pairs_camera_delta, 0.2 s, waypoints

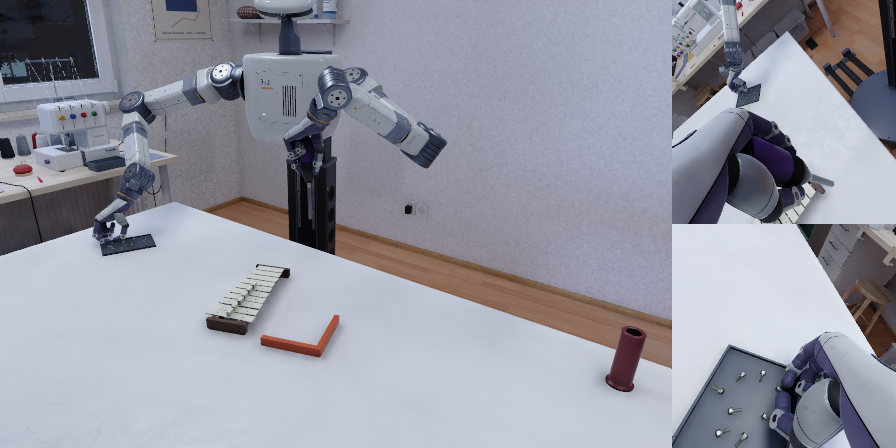R -679 61 1460, 11 99 9, -92 14 -38, 0, tips 17 36 106, 18 58 108, 6 44 74, -10 40 66, -21 39 60. L -72 -141 1204, 3 94 35, 81 18 -56, 28, tips 16 -22 124, 24 -66 125, 7 -64 125, -10 -43 56, -22 -41 51. Base. Camera 617, 1 -93 -38

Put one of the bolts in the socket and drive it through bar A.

R: position x=+0 y=+1 z=+1 thumb thumb_x=+0 thumb_y=+0 thumb_z=+0 index index_x=+0 index_y=+0 index_z=+0 middle middle_x=+0 middle_y=+0 middle_z=+0 ring ring_x=+0 ring_y=+0 ring_z=+0 little little_x=+0 little_y=+0 little_z=+0 | L: position x=+0 y=-1 z=+0 grip=-15 thumb thumb_x=+3 thumb_y=-32 thumb_z=-11 index index_x=-3 index_y=+16 index_z=-5 middle middle_x=-1 middle_y=+17 middle_z=-8 ring ring_x=+0 ring_y=+0 ring_z=+0 little little_x=+1 little_y=+0 little_z=+1 | base forward=+0 left=+0 turn_left=+0.0
